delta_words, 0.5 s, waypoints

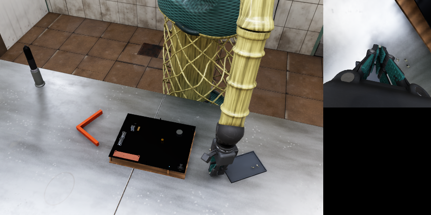R 199 978 609, -5 100 0, -22 -1 98, 6. Base. Camera 1762, 0 73 69, 100 0 0

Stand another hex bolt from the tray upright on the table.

R down 3 close 2 B500500500
